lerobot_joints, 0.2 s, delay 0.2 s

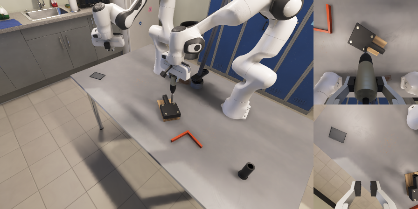R joints 6 -12 -9 130 -14 72 -42, 502 -422 331, -18 -19 -97, -71 71 0, 17. L joints 16 -15 28 142 9 52 38, 377 48 278, 1 1 -100, -1 -100 -1, 36. Camera 1023 556 841, -51 -51 -69, -72 69 2
{"right_j1.pos": 5.8, "right_j2.pos": -11.6, "right_j3.pos": -8.8, "right_j4.pos": 130.1, "right_j5.pos": -13.6, "right_j6.pos": 72.2, "right_j7.pos": -42.2, "right_grip.pos": 21, "left_j1.pos": 16.0, "left_j2.pos": -15.4, "left_j3.pos": 28.2, "left_j4.pos": 142.2, "left_j5.pos": 8.7, "left_j6.pos": 51.8, "left_j7.pos": 37.5, "left_grip.pos": 45}

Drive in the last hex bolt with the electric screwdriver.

{"right_j1.pos": 5.9, "right_j2.pos": -11.6, "right_j3.pos": -8.7, "right_j4.pos": 130.1, "right_j5.pos": -13.6, "right_j6.pos": 72.2, "right_j7.pos": -42.2, "right_grip.pos": 21, "left_j1.pos": 13.6, "left_j2.pos": -4.7, "left_j3.pos": 29.2, "left_j4.pos": 132.5, "left_j5.pos": 2.6, "left_j6.pos": 51.5, "left_j7.pos": 40.8, "left_grip.pos": 0}
